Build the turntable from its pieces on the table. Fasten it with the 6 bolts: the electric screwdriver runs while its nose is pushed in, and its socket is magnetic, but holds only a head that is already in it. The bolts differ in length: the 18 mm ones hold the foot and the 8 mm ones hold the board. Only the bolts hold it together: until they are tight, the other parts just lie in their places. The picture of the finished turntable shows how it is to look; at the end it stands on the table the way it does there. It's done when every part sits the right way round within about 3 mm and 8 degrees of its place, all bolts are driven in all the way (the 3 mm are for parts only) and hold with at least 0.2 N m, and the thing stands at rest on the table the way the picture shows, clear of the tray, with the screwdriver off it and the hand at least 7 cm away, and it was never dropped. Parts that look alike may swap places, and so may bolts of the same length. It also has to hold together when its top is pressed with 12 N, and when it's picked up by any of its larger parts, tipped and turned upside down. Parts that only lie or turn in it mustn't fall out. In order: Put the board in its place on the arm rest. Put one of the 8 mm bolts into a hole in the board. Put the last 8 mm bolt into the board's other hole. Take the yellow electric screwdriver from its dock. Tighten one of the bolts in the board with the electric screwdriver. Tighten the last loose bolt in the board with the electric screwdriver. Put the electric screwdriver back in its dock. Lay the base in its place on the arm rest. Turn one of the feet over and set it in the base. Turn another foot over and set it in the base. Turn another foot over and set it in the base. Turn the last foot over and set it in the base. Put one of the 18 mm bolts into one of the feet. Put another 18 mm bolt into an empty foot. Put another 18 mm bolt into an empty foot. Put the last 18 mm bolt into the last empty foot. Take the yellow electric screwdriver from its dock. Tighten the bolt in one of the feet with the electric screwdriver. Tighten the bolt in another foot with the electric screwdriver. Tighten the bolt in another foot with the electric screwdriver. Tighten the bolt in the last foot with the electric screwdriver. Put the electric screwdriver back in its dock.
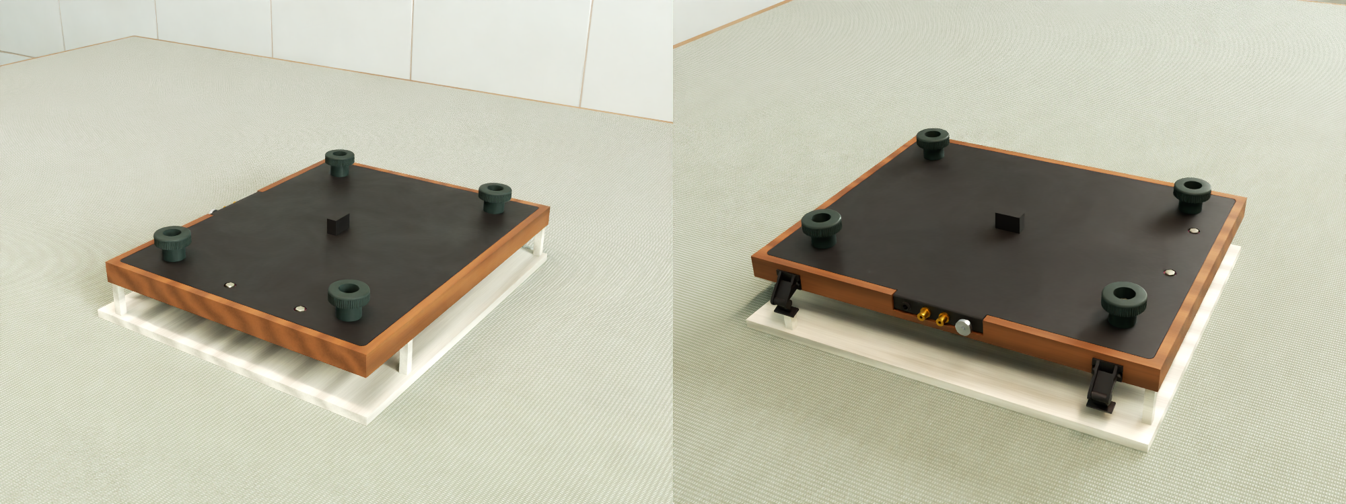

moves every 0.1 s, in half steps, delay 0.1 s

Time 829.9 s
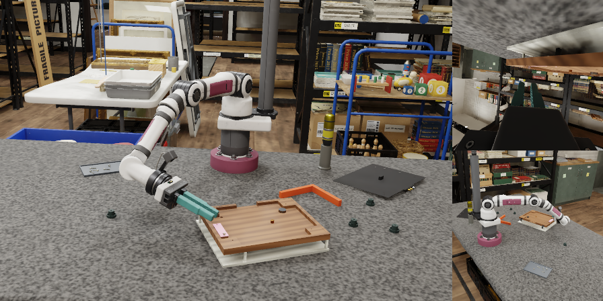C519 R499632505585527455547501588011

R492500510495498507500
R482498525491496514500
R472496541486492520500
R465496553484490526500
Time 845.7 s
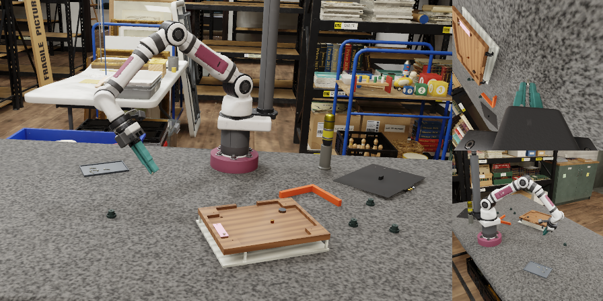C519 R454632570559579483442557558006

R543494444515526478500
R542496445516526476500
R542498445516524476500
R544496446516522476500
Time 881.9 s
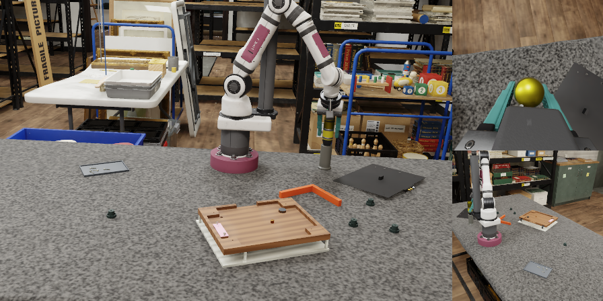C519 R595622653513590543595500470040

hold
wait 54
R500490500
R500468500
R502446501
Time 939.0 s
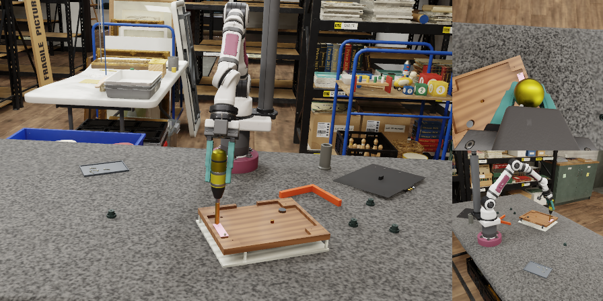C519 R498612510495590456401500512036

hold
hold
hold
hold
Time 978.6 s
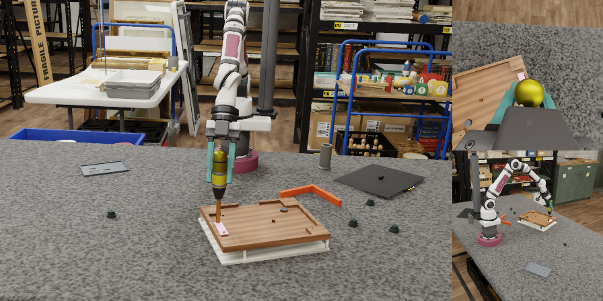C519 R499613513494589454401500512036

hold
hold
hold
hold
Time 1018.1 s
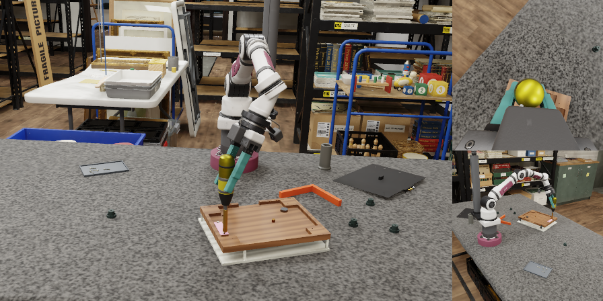C519 R499611502461590478452500588036

R503498499501466498500
R503498499500466500500
R501496498500466500500
R501496496500466500500
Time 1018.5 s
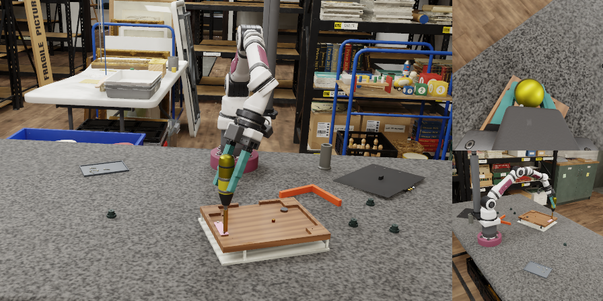C519 R500611500468590470432501573036

R503498497497466501500
R503498499499466502500
R502498501500466500500
R503496499500466500500
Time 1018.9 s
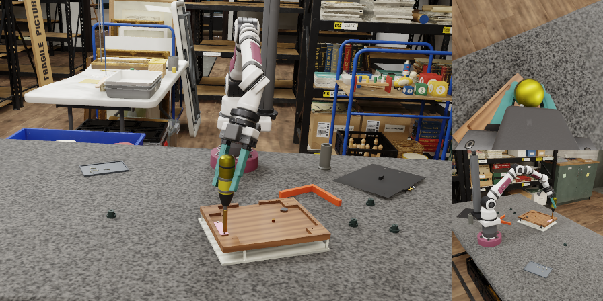C519 R501611499477590462415500553036

R503496499500466500500
R503498499500466500500
R502498501500466500500
R502498501500466500500
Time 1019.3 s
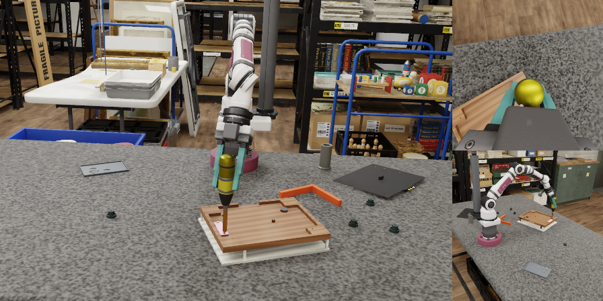C519 R502611499487590457404500529036

R504498500498466499500
R504498500498468499500
R504500500500472500500
R502500501500482500500
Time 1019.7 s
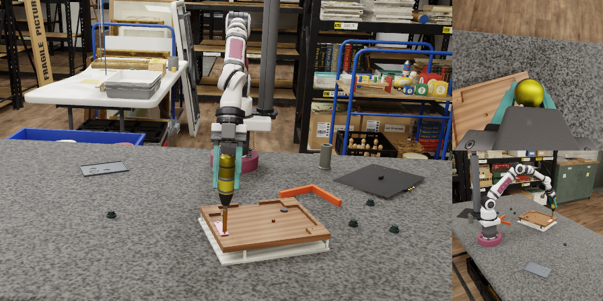C519 R503611499498589455400500504036

R500500500500492500500
hold
hold
hold
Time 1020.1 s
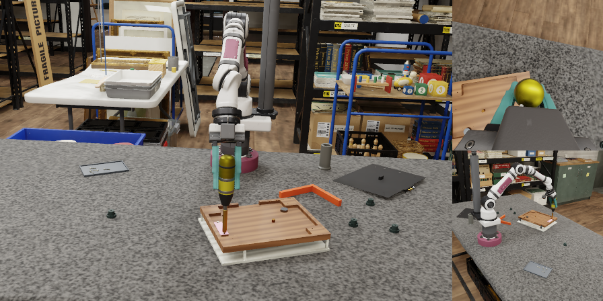C519 R504611498502589455400500496036

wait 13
R499496502
R500490500
R501486496
R502490488
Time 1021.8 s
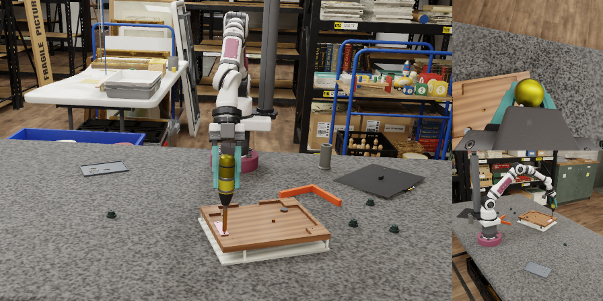C519 R504610499502589455400500496036

R501494487
hold
hold
R500498500
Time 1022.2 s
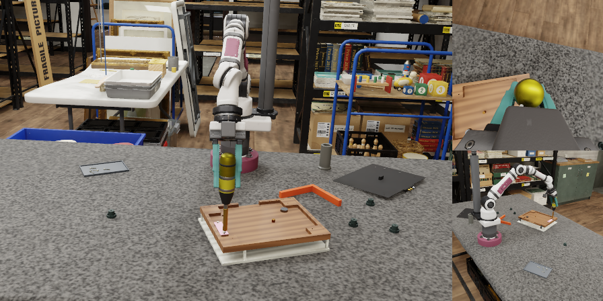C519 R504609497502589455400500496036

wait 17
R499500502
R500500504
R500500506
R500502506
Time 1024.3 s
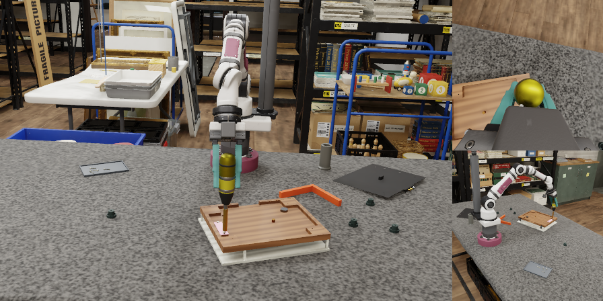C519 R504609497502589455400500496036

R499502504
R499502504
hold
hold
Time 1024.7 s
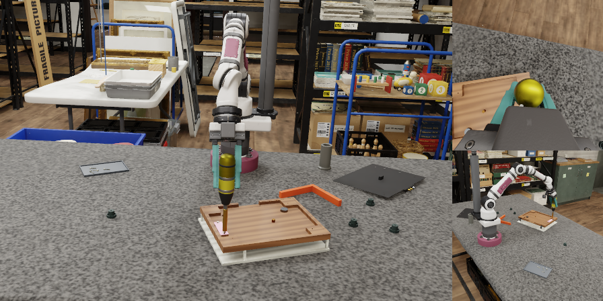C519 R504610498502589455400500496036

hold
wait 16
R497498501
hold
R500498500
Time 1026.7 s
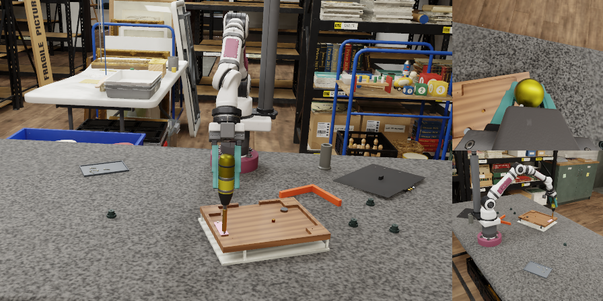C519 R503610498502589455400500496036

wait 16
R500500500
R500502500
R500502500
R499502502
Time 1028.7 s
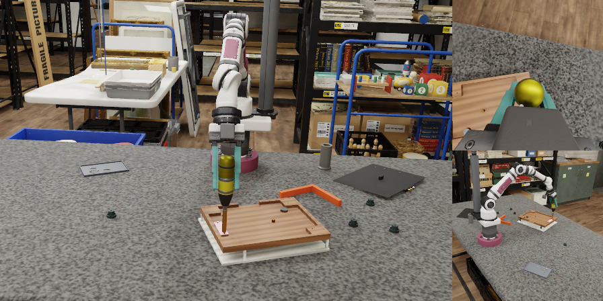C519 R504611498502589455400500496036

R499504502
hold
R500502500
hold
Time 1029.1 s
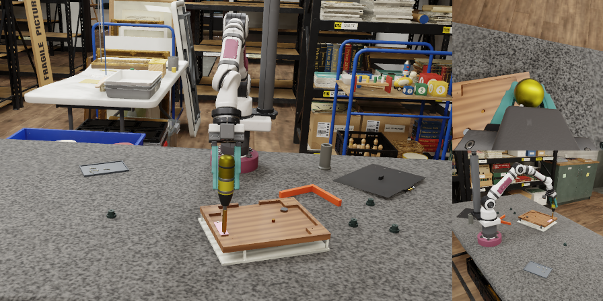C519 R503611498502589455400500496036

hold
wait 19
R500500500500510500500
R498498499502522501500
R497498501503530499500
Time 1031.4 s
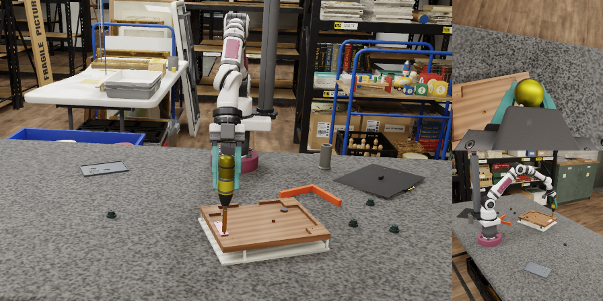C519 R503611498499589455400500501036

R497498503503534499500
R499496504502536501500
R499498502502538501500
R499498502500536500500
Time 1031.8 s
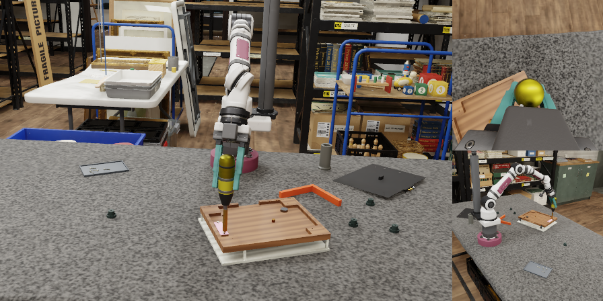C519 R502611499489590458404500527036

R499498502497536501500
R497498501497536501500
R497498501500538500500
R497498503500538500500
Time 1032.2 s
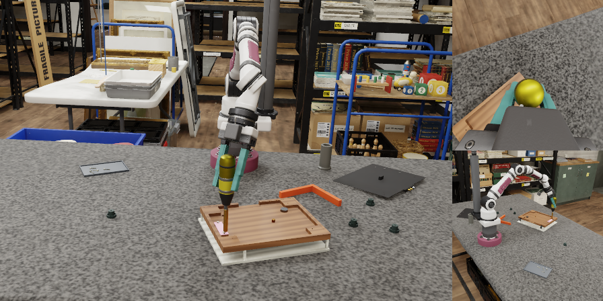C519 R501611499477590462415500552036

R497498501500536500500
R497500501499536502500
R499500504499536502500
R499498504500536500500
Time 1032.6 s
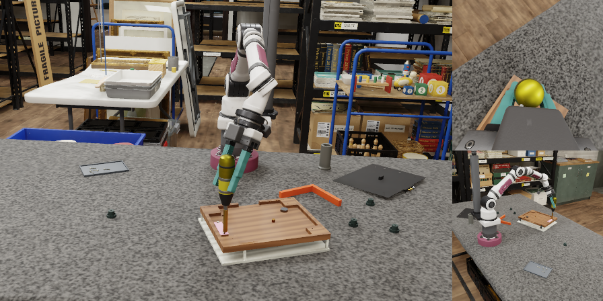C519 R500611500467590470433500574036

R497498501500536500500
R497500501500532500500
R499502502500528500500
R500500500500518500500
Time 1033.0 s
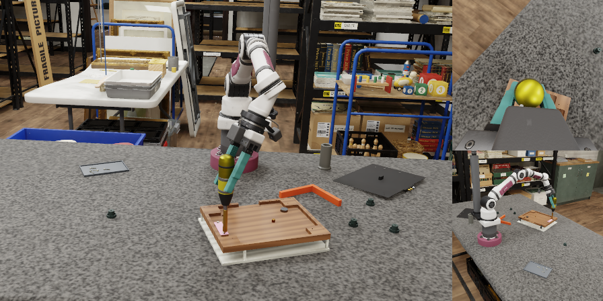C519 R499611502461590479454500589036

hold
R500502500
hold
hold
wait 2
